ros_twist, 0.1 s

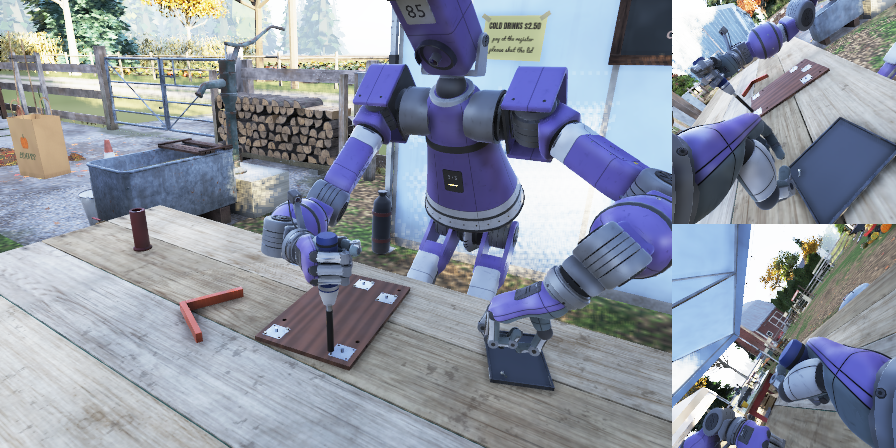R 627 95 196, -31 95 5, 95 31 0, 0, tips 35 64 102, 20 38 68, 5 37 68, -9 33 62. L 527 300 52, -1 0 -100, -18 98 0, 4, tips 17 -33 107, 18 -61 108, 6 -43 74, -10 -40 66. Base. Camera 1186 430 498, -77 -54 -35, -58 82 0

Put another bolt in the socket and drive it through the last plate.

right_twist: {linear: {x: 0.001, y: 0.000, z: -0.013}, angular: {x: 0.00, y: 0.00, z: 0.00}}
right_gripper: {position: 0.000}
right_thumb: {thumb_x: 0.000, thumb_y: 0.000, thumb_z: 0.000}
right_index: {index_x: 0.000, index_y: 0.000, index_z: 0.000}
right_middle: {middle_x: 0.000, middle_y: 0.000, middle_z: 0.000}
right_ring: {ring_x: 0.000, ring_y: 0.000, ring_z: 0.000}
left_twist: {linear: {x: 0.000, y: 0.000, z: 0.000}, angular: {x: 0.00, y: 0.00, z: 0.00}}
left_gripper: {position: 0.004}
left_thumb: {thumb_x: 0.000, thumb_y: 0.000, thumb_z: 0.000}
left_index: {index_x: 0.000, index_y: 0.000, index_z: 0.000}
left_middle: {middle_x: 0.000, middle_y: 0.000, middle_z: 0.000}
left_ring: {ring_x: 0.000, ring_y: 0.000, ring_z: 0.000}
cmd_vel: {linear: {x: 0.000, y: 0.000}, angular: {z: 0.00}}
